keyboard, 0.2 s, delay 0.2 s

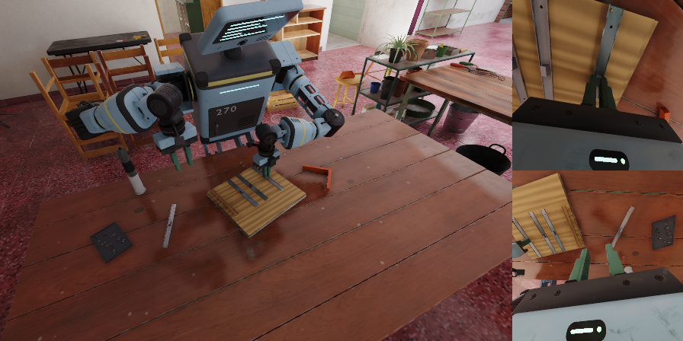R -238 479 584, 0 100 0, -77 0 -63, 30. L 26 729 804, 0 100 0, 76 0 65, 7. Base. Camera 766, -2 66 75, 100 3 0

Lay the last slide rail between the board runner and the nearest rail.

L> z15
